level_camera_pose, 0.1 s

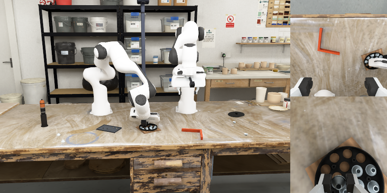R 1 565 1580, 10 73 67, 99 0 -14, 22. L 257 323 1426, 0 100 0, -100 0 -6, 80. Camera 618, 0 24 97, 100 0 0
R500641645510573567599500486022 L564581607500600500400500494080

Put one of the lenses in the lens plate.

R500643645510574567599500485017
